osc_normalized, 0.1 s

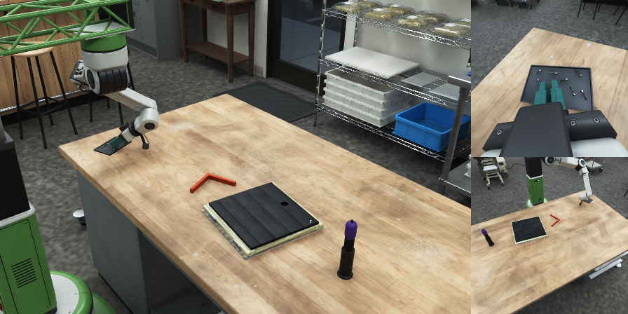R 508 421 29, -49 64 -59, 79 61 1, 11. Base. Camera -331 -1471 1077, 55 68 -49, 77 -63 -1

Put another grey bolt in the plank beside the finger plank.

[-0.001, -0.002, -0.017, 0.011, 0.000, 0.001, 0.77, 0.000, 0.000, 0.000]
